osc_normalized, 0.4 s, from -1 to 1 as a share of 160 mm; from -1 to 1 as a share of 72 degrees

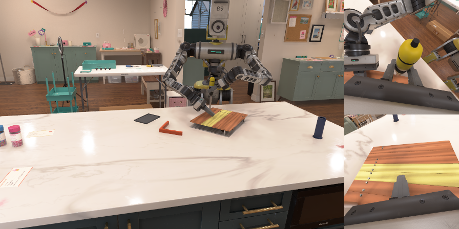R 545 -19 54, 16 80 -58, 98 -19 0, 0. L 416 -30 170, -34 -70 -63, -90 44 -1, 31. Base. Camera 1980 -114 559, -94 -10 -34, -11 99 2

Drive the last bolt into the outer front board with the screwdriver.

[0.000, 0.000, 0.000, 0.000, 0.000, 0.000, 0.99, 0.007, 0.001, -0.005, 0.000, 0.000, 0.000, 0.61, 0.000, 0.000, 0.000]
